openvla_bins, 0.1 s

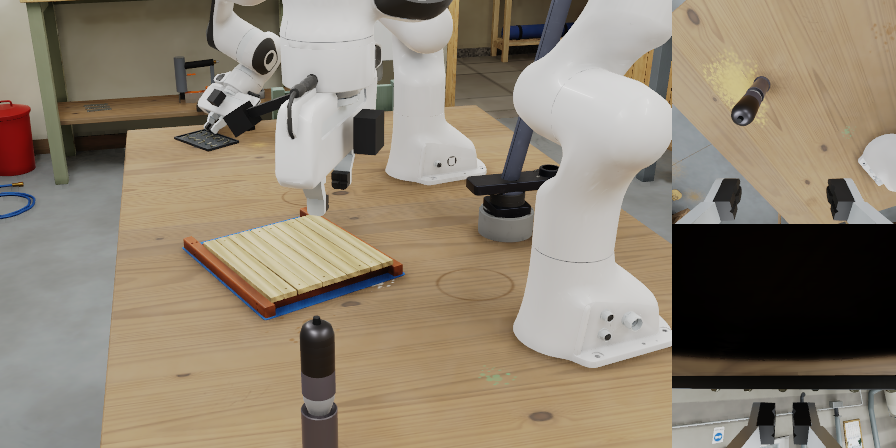R -316 -248 2078, -56 81 -16, 63 30 -71, 12. L -6 -36 825, 2 92 40, 31 -38 87, 60. Camera 625, -2 -92 -40

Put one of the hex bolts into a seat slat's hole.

128 129 129 128 128 128 37 128 128 128 128 128 128 190
